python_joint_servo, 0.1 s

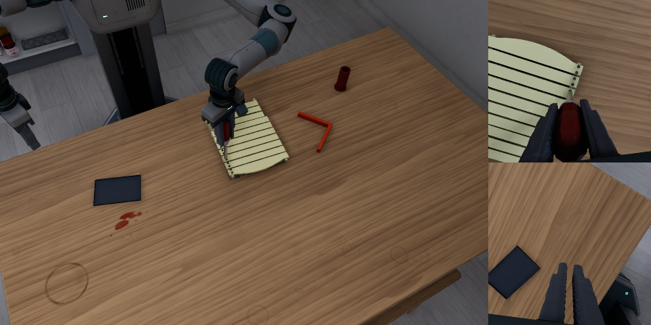R joints 112 70 -109 121 -82 88 -61, 484 -399 217, 0 0 -100, -94 -35 0, 10. L joints 77 25 -73 90 -103 101 82, 658 118 148, 2 1 -100, 35 -94 0, 32. Torso joints 673. Base. Camera 1363 -197 1133, -50 27 -82, 46 89 2
right.servo_j([1.958, 1.225, -1.896, 2.105, -1.438, 1.540, -1.069])
right.gripper.move(0.010)
left.servo_j([1.351, 0.439, -1.273, 1.568, -1.799, 1.765, 1.423])
left.gripper.move(0.032)
torso.move(0.673)
base.move(0.000, 0.000, 0.000)

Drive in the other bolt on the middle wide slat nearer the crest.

left.servo_j([1.352, 0.435, -1.274, 1.554, -1.803, 1.761, 1.413])
left.gripper.move(0.000)
